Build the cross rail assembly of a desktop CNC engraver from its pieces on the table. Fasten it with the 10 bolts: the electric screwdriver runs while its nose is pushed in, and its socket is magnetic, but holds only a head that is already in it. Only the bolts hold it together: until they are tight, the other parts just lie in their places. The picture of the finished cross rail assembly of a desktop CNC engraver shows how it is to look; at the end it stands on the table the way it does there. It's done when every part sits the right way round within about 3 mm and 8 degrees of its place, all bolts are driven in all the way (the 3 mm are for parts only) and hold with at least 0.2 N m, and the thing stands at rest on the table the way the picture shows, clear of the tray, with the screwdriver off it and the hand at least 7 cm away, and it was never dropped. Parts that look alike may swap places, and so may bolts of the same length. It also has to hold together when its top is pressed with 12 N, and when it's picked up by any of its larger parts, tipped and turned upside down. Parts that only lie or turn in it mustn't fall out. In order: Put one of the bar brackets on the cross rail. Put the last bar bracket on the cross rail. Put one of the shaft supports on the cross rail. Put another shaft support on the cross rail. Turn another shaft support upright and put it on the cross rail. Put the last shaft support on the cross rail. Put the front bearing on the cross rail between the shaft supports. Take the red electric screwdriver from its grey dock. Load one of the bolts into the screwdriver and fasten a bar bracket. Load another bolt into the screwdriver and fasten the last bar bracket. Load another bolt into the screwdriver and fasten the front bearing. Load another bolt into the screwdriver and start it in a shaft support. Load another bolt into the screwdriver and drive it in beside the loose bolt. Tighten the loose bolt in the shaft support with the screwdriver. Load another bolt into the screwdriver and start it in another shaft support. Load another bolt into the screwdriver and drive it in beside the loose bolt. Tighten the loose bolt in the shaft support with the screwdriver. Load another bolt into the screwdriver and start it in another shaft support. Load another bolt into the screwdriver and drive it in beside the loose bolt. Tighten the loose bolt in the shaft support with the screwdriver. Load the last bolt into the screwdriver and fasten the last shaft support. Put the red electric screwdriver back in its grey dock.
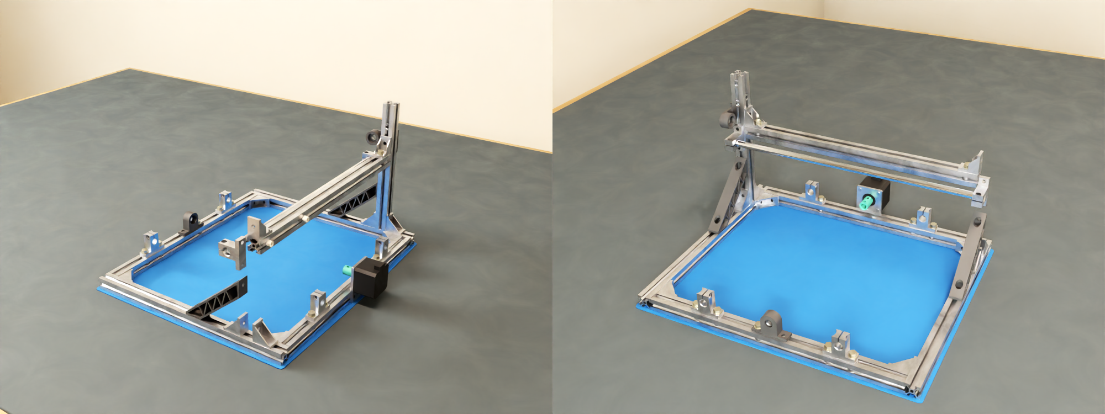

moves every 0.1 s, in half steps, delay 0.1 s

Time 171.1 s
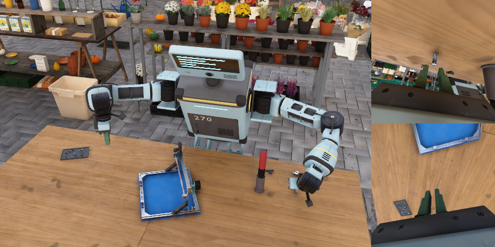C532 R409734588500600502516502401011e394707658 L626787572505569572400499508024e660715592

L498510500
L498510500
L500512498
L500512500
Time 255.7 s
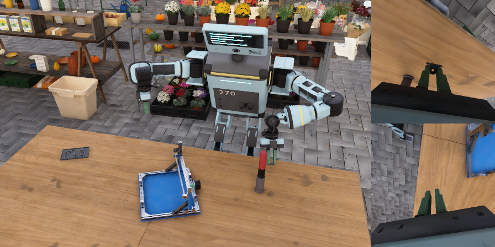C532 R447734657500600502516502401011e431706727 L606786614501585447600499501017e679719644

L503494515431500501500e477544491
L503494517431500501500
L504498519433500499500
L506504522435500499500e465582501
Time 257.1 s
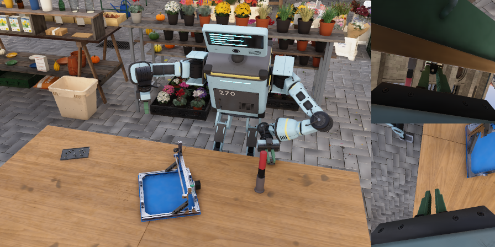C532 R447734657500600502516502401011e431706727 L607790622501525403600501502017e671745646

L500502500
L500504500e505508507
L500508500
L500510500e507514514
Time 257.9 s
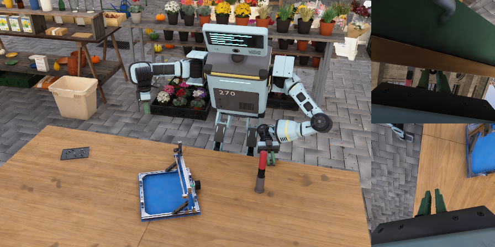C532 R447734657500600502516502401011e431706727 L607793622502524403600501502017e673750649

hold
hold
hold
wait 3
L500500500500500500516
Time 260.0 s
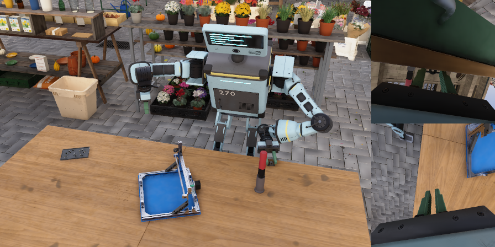C532 R447734657500600502516502401011e431706727 L607793622501525403600501502033e673749649

L500480500
L500460498503500496500e515492505
L496456487512500482500
L496462477521498463500
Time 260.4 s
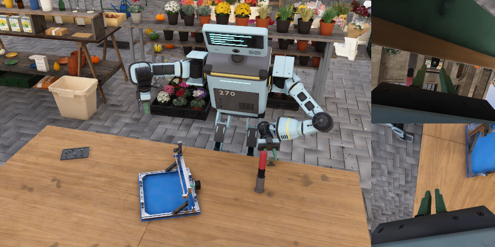C532 R447734657500600502516502401011e431706727 L607786621503529404600495501033e675747649

L493470472530500449500
L491482474539504445503
L493486474544506443500e470454468
L492488476546510444495
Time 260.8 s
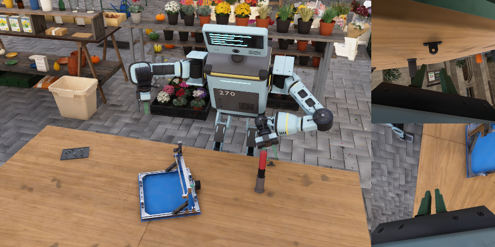C532 R447734657500600502516502401011e431706727 L606781615517549415590457493036e670738643

L492488476547514448500
L494490478551516449493e470454474
L497490485552518451500
L499494494554522455500e470438478
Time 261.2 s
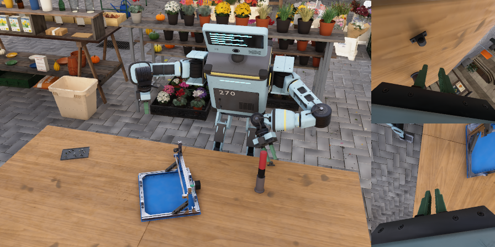C532 R447734657500600502516502401011e431706727 L605779610531568434566434462028e663729637

L503500507555524460500e472422478
L507504518558524464500e469422482
L509510524560526467500
L509508526561528471496e483466495
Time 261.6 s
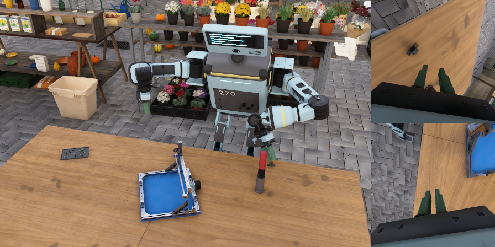C532 R447734657500600502516502401011e431707727 L606780614543582463534447422028e658715633

L509510526562530475500
L509512526563530480500
L509518528560530485500e492504498
L508516524553528490500e490494498
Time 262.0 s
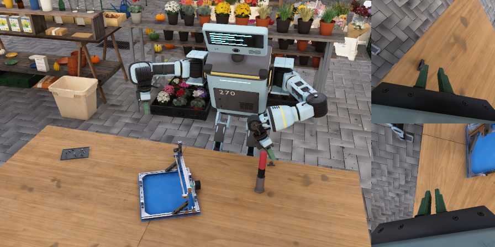C532 R447734657500600502516502401011e431706727 L608782619548587488511480403024e655713633

L506520520538518495500e489492496
L506522513523510498500
L505512507
L502502500502502500500
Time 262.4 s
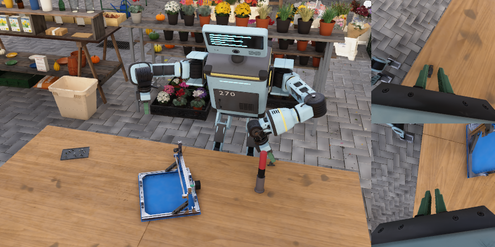C532 R447734657500600502516502401011e431707727 L609786622550587500501499400024e654713632

hold
hold
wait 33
L498504502
L497508504500502498500
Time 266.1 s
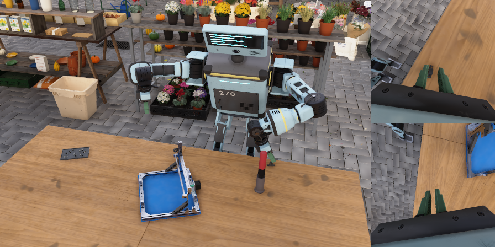C532 R447734657500600502516502401011e431707727 L609786622550587500501499400024e653713632

L499510504
L500512502
L500512502e496498499
L500510502
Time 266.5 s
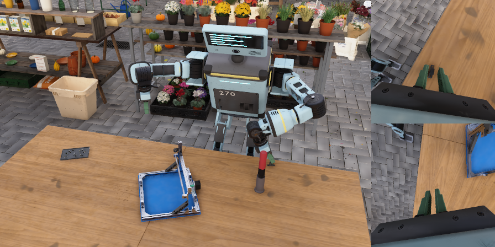C532 R447734657500600502516502401011e431707727 L608789622550586500500500400024e652714632

L498510500
L500512500
L500510500
L500510500
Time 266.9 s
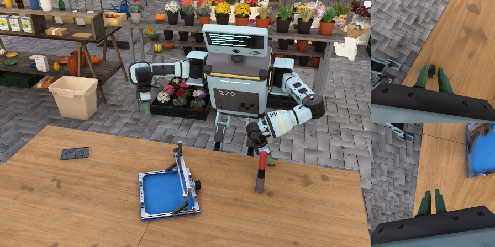C532 R447734657500600502516502401011e431706727 L608791622550586500500500400024e652715632

L500512500
L500512500
L500510500
L500510500
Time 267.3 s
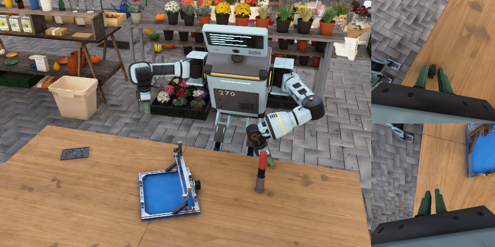C532 R447734657500600502516502401011e431706727 L608793622550586500500500400024e651716632

L500512500
L500512500
hold
L500500500
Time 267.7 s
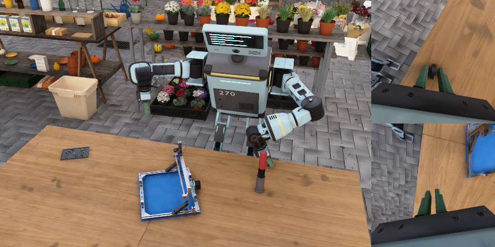C532 R447734657500600502516501401011e431706727 L608795622551586500500500400024e651717632

hold
hold
hold
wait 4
L500498500500500500476
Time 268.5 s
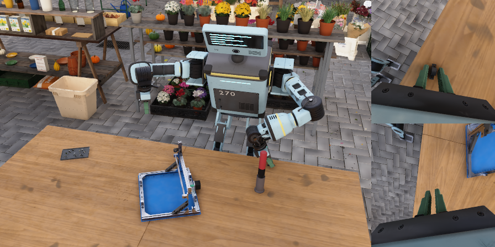C532 R447734657500600502516502401011e431706727 L608795622550586500500500400024e651717632

hold
hold
hold
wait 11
L499488496
